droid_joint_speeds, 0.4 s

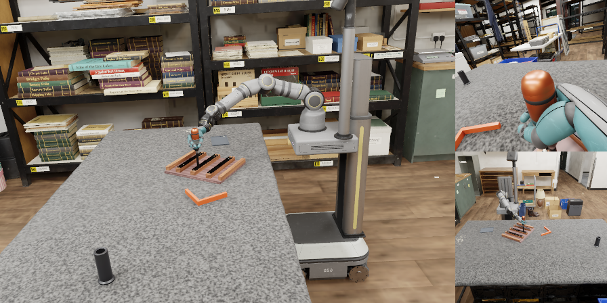R joints 2 63 35 60 38 23 -13, 645 326 146, -15 81 -56, 99 14 -6, 0, tips 13 28 103, 18 43 104, 3 39 101. Torso joints 494. Base. Camera 463 1945 743, 2 -93 -36, -100 0 -6

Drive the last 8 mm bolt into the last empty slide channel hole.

[-0.01, 0.00, -0.01, 0.00, -0.01, 0.00, 0.00, 0.96, 0.001, 0.005, 0.001, -0.001, 0.003, 0.001, 0.002, 0.012, 0.009, 0.000, 0.000, 0.000, 0.000]
